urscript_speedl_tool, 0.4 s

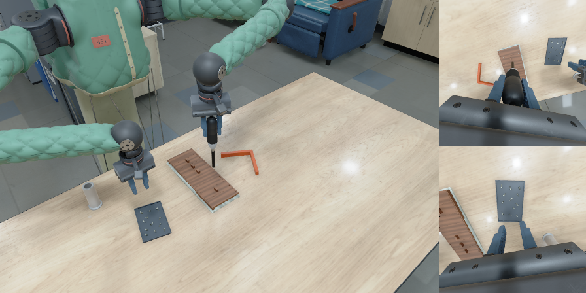R -271 782 725, 0 100 0, -80 0 -59, 30. L -39 630 811, 0 100 0, -99 0 -14, 33. Base. Camera 1693, -2 65 76, 100 2 0

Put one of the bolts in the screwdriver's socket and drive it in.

speedl(in_tool([-0.003, -0.010, 0.008, 0.00, 0.00, 0.00]), a=5) # right
rq_move(186) # right
speedl(in_tool([0.000, 0.000, 0.000, 0.00, 0.00, 0.00]), a=5) # left
rq_move(255) # left
set_base([0.000, 0.000, 0.000])
